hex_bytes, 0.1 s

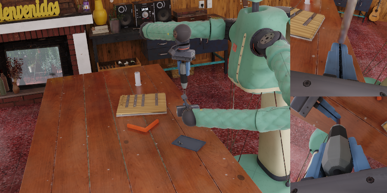R 156 571 1616, 1 100 1, -83 0 56, 34. L 156 753 1605, -2 15 99, 100 0 2, 2. Camera 1659, -3 39 92, 100 8 0

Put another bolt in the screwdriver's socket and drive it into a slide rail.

800800800800800800FFF800800800800800800FF8
